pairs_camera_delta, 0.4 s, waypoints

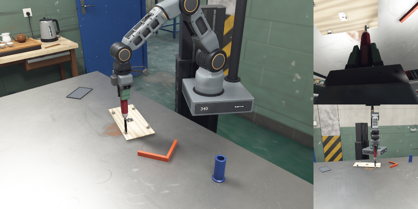R -141 -40 1181, 0 88 47, 45 42 -79, 28. Base. Camera 1477, -2 -88 -47

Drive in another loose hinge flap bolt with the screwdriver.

position x=-1 y=-1 z=+1 rotation rx=-0.2 ry=+0.3 rz=-0.4 grip=-28 | base forward=+0 left=+0 turn_left=+0.0
